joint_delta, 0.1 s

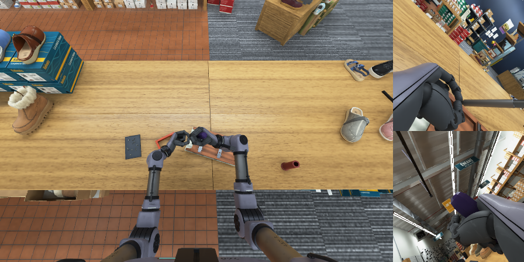R joints 4 -5 90 111 -86 -16, 382 34 1076, -53 82 20, 78 39 49, 0, tips 35 64 103, 21 39 66, 5 38 66, -11 33 63, -26 31 60. L joints -6 -7 94 62 -46 18, 469 34 887, 14 -97 -20, -96 -19 23, 0, tips 15 -41 108, 21 -50 109, 5 -43 67, -12 -41 60, -27 -39 55. Torso joints 558. Base. Head 0 69. Camera 216 0 1645, 36 0 -93, 0 -100 0

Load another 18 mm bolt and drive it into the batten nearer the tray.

R501500499500498499500t500502499i501506492m500509491r499508491l498509488 L526512491482437513500t501498500i500505497m500500500r500501501l500500500
